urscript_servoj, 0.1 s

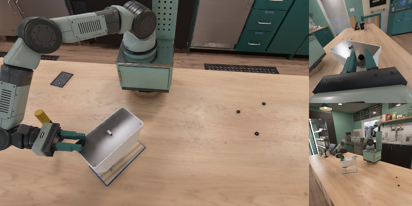R joints 47 73 21 67 40 99 41, 475 -162 214, -6 99 -14, 100 6 0, 28. Camera 726 97 756, -62 -5 -78, -8 100 1
servoj([0.8144, 1.2771, 0.3596, 1.1703, 0.6914, 1.7361, 0.7191])
rq_move(179)

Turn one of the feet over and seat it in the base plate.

servoj([0.8081, 1.2485, 0.3475, 1.1946, 0.6799, 1.7065, 0.7174])
